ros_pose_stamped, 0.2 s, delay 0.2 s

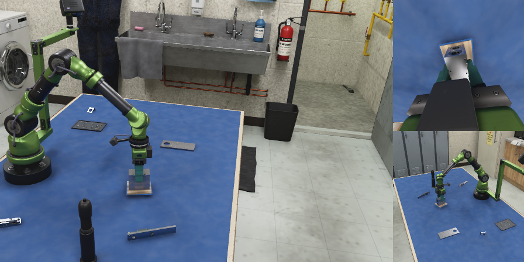R 441 -15 67, 0 0 -100, 30 -96 0, 41. Camera 770 -1210 832, -10 90 -42, 99 14 6
pose: {position: {x: 0.4413, y: -0.0147, z: 0.0671}, orientation: {x: 0.989, y: 0.150, z: -0.001, w: 0.000}}
gripper: {position: 0.0413}

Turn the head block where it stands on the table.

pose: {position: {x: 0.4421, y: -0.0147, z: 0.0732}, orientation: {x: 0.999, y: -0.046, z: 0.000, w: 0.001}}
gripper: {position: 0.0313}
